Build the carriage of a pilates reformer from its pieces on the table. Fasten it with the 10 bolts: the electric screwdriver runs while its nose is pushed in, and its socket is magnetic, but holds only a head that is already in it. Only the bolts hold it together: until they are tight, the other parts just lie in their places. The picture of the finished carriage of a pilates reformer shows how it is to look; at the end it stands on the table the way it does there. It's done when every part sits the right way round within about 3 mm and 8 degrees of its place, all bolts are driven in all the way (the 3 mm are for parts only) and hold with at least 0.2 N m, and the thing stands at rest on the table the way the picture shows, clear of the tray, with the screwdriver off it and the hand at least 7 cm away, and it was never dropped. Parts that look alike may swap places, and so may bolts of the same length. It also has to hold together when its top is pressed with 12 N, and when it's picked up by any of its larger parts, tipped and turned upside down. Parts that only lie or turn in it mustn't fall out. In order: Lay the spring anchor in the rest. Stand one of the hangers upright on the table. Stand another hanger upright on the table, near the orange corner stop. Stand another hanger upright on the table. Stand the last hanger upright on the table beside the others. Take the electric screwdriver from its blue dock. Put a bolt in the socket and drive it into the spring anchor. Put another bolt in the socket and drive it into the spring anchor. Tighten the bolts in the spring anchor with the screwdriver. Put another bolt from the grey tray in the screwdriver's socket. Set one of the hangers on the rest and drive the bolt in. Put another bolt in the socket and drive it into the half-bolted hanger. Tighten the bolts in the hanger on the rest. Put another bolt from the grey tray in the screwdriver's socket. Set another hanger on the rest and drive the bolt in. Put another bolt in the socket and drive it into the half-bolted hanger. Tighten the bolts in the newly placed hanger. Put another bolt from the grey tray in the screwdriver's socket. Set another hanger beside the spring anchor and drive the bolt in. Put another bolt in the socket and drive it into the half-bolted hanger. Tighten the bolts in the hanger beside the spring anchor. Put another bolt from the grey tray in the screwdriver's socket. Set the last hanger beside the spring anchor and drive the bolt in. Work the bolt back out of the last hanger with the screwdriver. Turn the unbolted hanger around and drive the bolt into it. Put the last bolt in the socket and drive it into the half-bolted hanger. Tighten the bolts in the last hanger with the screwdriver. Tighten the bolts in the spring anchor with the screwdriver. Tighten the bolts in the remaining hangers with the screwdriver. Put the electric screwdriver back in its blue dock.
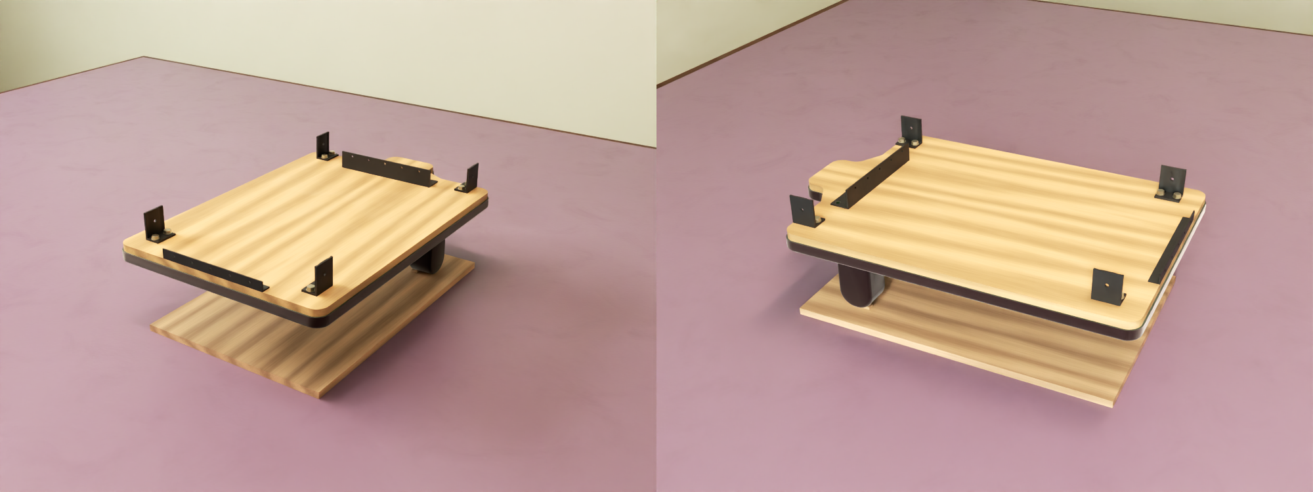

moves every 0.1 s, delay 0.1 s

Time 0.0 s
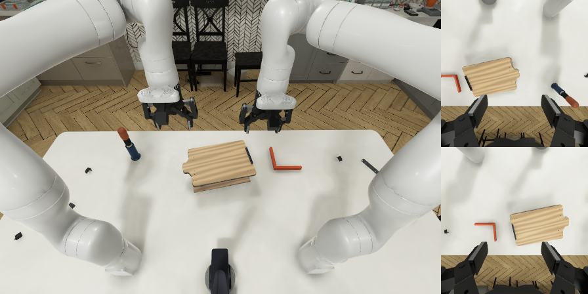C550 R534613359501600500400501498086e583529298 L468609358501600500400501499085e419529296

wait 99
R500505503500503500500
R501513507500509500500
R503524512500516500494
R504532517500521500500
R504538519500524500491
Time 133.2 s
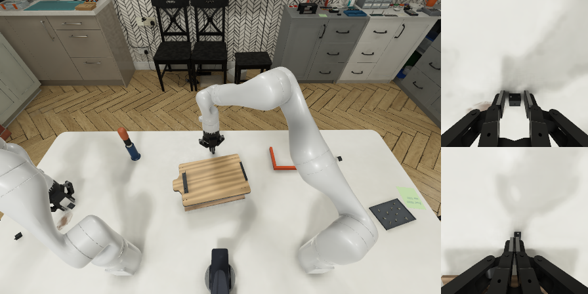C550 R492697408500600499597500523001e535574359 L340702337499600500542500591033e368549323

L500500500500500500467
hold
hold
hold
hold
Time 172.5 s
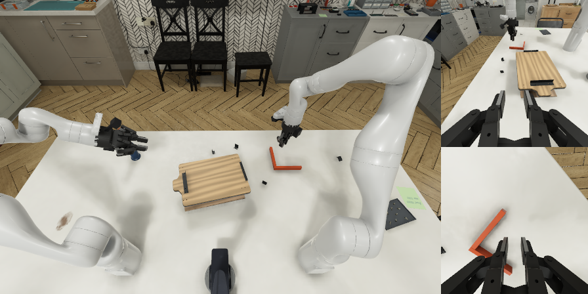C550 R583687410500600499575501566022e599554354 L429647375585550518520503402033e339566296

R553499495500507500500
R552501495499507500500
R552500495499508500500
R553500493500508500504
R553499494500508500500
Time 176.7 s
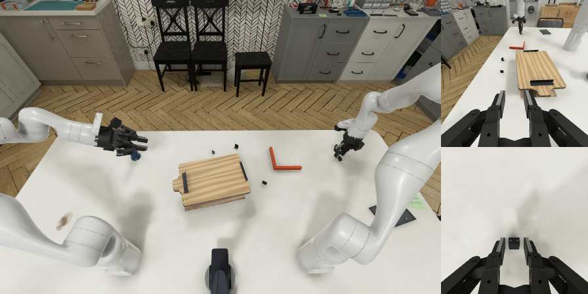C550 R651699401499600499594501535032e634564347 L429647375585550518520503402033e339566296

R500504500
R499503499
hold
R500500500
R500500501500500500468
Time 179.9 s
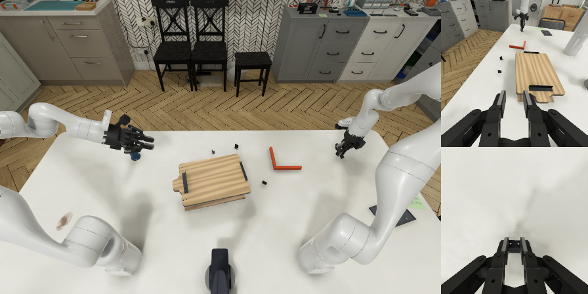C550 R651694401500600499593501535020e633562345 L437647377583553516524491403030e345561303

R471473496491513507500 L545499510481492504500
R457479494487520509500 L543499508482492503500
R448483492485524511500 L541499506482492503496
R444488490483526513500 L539499506483493503500
R444489491483526514500 L538499506484494503500
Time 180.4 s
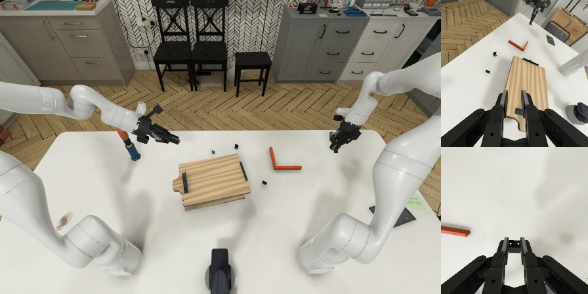C550 R637681399488598487598514512020e626559347 L458647380578562507537463415023e367549321

R444489492483526514500 L537500506485493503500
R443488493484527513500 L537499507485493503497
R444487492484527513500e503505504 L536499507485494503500
R444487491484526514500 L535499507485494503500
R446488490484527514500 L536499507485494503500
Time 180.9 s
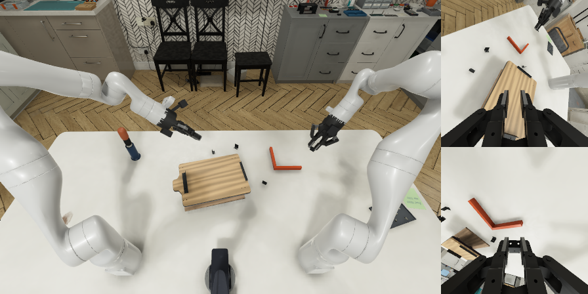C550 R605674394453584474583532454020e624562352 L480647384574567495549440437021e385547335

R445488491484527514500 L536500508485493503497
R445487493484527514500 L538500507485493503500
R445486493484527513500 L538499507484493503500
R446485493484527513500 L539498507484494502500
R447485494485527513500 L540499508484493502497
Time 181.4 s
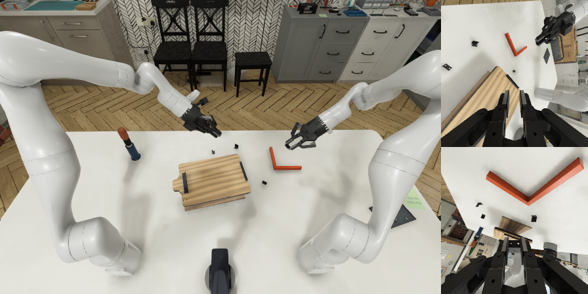C550 R576667390424563482543527414020e625561350 L500647388572568484559428463018e401551348

R451487494486525512500 L543500506483493503507
R456488494487523511500 L541502504484494503500
R462490494488520509500 L531506501490496502500
R466491495490518508500 L518509499
R469492496491516507500 L509506499
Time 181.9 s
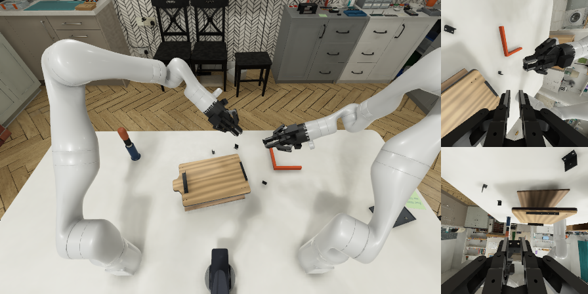C550 R551660386410544504499507400020e623556346 L520648390571565473565425490015e418559359

R470494496492515507500 L503503499
R472496497493513506500 L502502499
R476498497494510504500 L502502499
R485500498
R493501499499502501500
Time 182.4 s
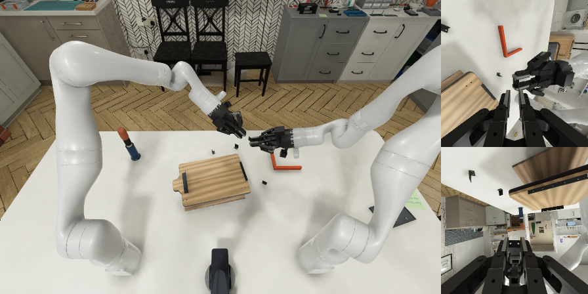C550 R536657385409535521475492404020e621555345 L523650389571565473565425491015e419560360

R497502500
hold
R499501500
R499501500 L500500500
hold
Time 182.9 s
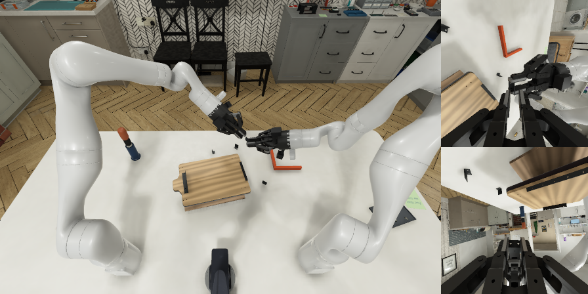C550 R534658385409535522473491404020e621556346 L523650389571565473565425491015e419560360

hold
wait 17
L500501500
L503503499499500501500
L505506497499500502500
L506506496
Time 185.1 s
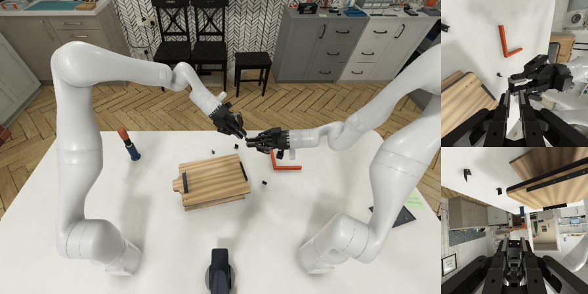C550 R533658385409535522473491404020e621556347 L524651389571565473566425491015e420560360

L504505498500500501500
L503504499
L503503499
L503503499
L503502499
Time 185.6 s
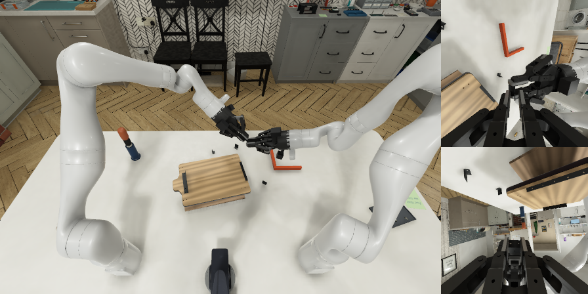C550 R533658385409535522473491404020e621556347 L526653388570566473567426491015e422561361

L502501499
hold
hold
L500500500500500500486
hold
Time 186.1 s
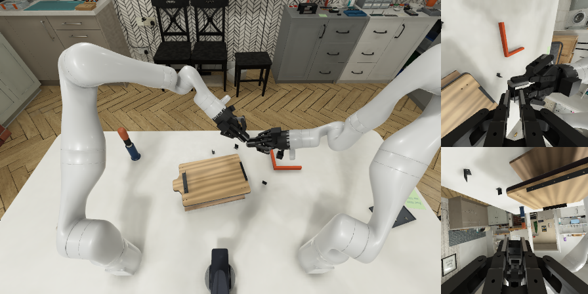C550 R533658385409535522473491404020e621556347 L527654387570566473567426491015e423561361

hold
hold
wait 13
R501500500500500500515
R501500500500500500513
hold
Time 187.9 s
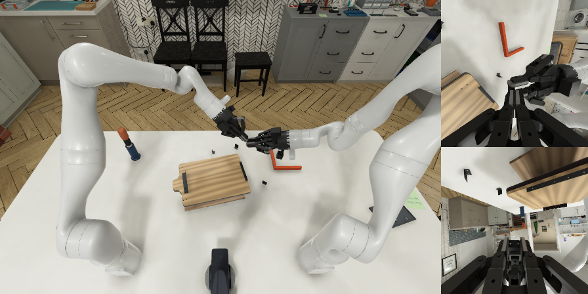C550 R533658385409535522473491404020e621556347 L527654387570566473567426491001e423561361

R500500500
hold
hold
R503498499
R512495496
R523493494499500499503 L497499502500501501500
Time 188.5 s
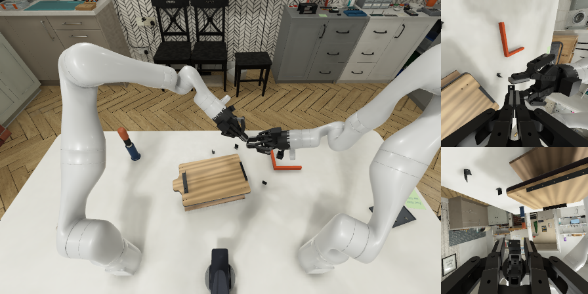C550 R534658385409535522473491404033e621556346 L527654387570566473567426491001e423561361

R534494491499500497503 L492498506502501503500
R542496487498500493493 L487505512505503507500
R549501483497501490500 L486522519509507515500
R552504481496501488491 L485539526512510522500
R553506480495501487500e492481468 L483546530514511525500
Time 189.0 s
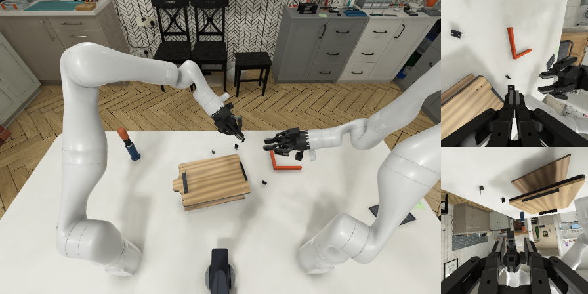C550 R553655379413544522471491405028e622547333 L522657393561575475574435482001e427560360

R553506480495501486500 L481547533516511526500
R554505480495501486500 L481546533517511526500
R555505479495501486496 L482545530516510526500
R554506479495501486500 L485543527515509523500
R553506480495501486500 L489541521512508518500
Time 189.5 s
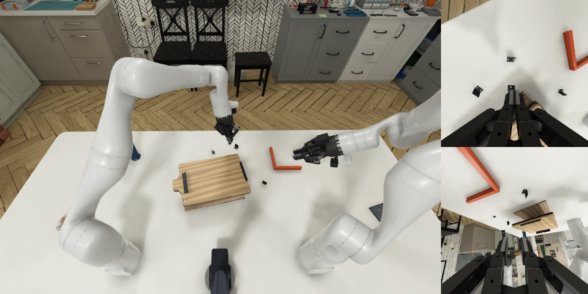C550 R581658368427565521465491407023e617539318 L512681409517598490587480455001e453570362

R551505479495501486500 L494535512507504510500
R552504479495502486496 L497526504503501504500
R553503479495502486500 L498516501
R554504480495501486500 L500509500
R554505479495501486500 L500505500
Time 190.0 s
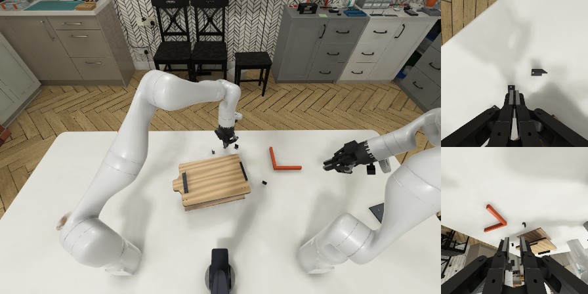C550 R609660357446582517460492409019e612535311 L508697415500600500585500448001e464578362

R555505479495501486496 L499505499
R555505481495502485500 L500505500
R554505481494502485500 L500504500
R554504481495501486500e503500498
R554505480495501486496 L500502500
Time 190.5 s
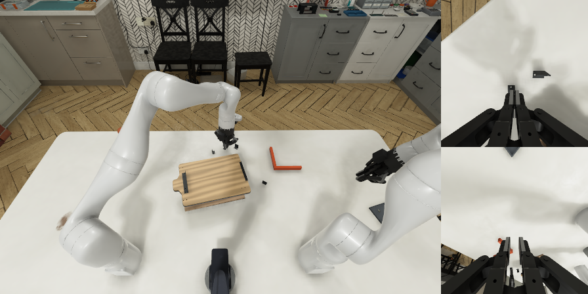C550 R637662346468594511455495411015e612535309 L508699415500600500585500448001e465579363

R554506479495502486500
R552505479495502486500
R551505479495502486500
R544507484496501488500
R528512490497500492500
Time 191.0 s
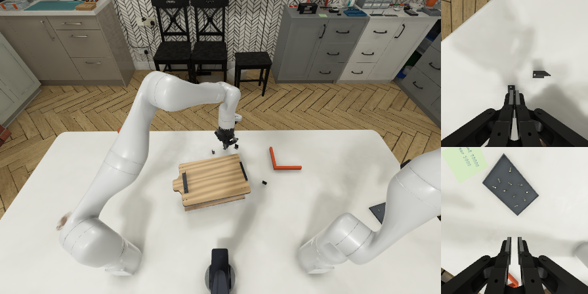C550 R664665335492600503452499412011e615536310 L508699415500600500585500448001e465579363

R512513496499500496503
R503509499
hold
R500500500
R500500500499500499496
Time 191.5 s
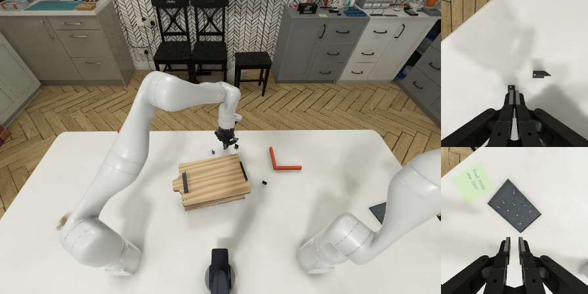C550 R672669332499600501451501413014e618537312 L508699415500600500585500448001e465579363

hold
R500500501500500500500
R500500500
hold
hold
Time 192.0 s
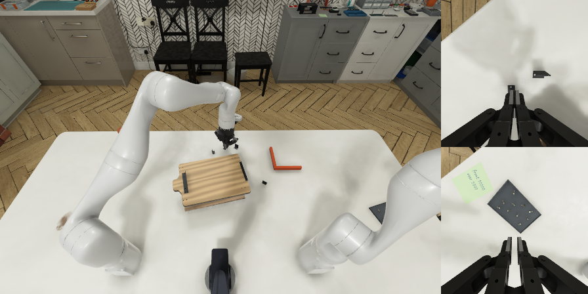C550 R672669332500600501452500413009e618537312 L508699415500600500585500448001e465579363

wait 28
L500502500500500500514
L500502500500500500507
hold
hold
hold
hold
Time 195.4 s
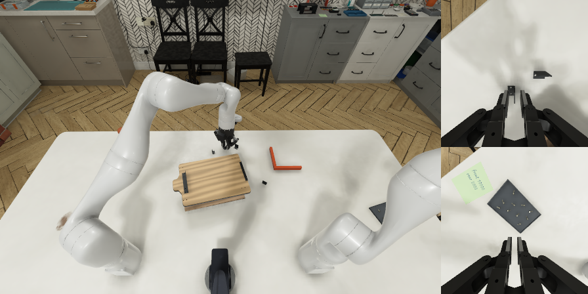C550 R672669332500600501451500413009e618537312 L508699415500600500585500448020e465580363

hold
hold
R500500500500498500500 L500497500
R500503499500491500500 L500489500
R501505498500485500500 L499480500
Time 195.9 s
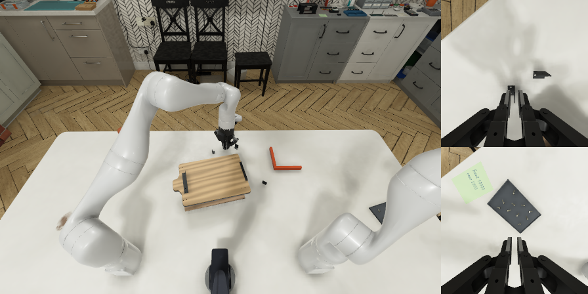C550 R672669332500600501452500412009e618537312 L508699415500600500585500448013e465579363

R501508497500481500500 L494471499
R501508497500478500500 L484467497500500500509
R500509496500477500500 L472465497
R501508497500477500500 L463465496499500500515
R502509498500477500500 L459464496
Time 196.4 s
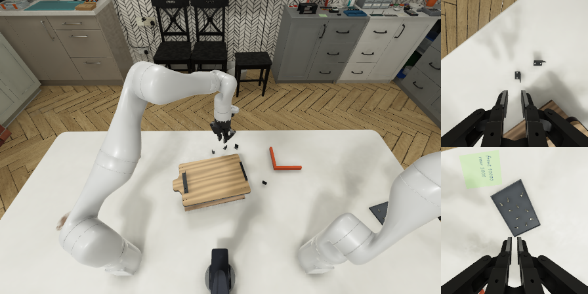C550 R673673331499600500486500401009e621538310 L502684414500600501585500448022e458569358

R502509498500476500500 L460463495500499500507
R501510498500475500500 L460463495
R501511497500475500500e512503491 L460464495499500501507
R501511496500474500500 L459464497
R502511496501473500500 L459465496499499500506
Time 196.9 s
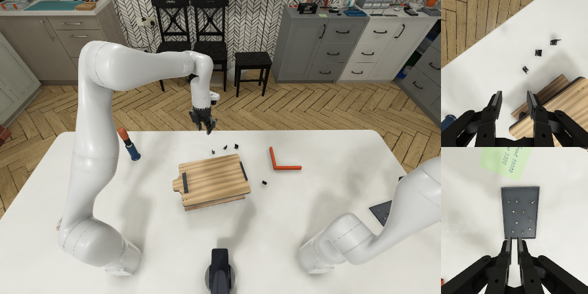C550 R673678330499600500527500404009e627540308 L483666412500600501586500448043e443554349

R501511497501471500500 L456466497
R501512497500470500500 L455468496500499500505
R501511498500469500500 L453473495
R502511497500470500500 L452476496499500500503
R502511497500470500500 L450480496
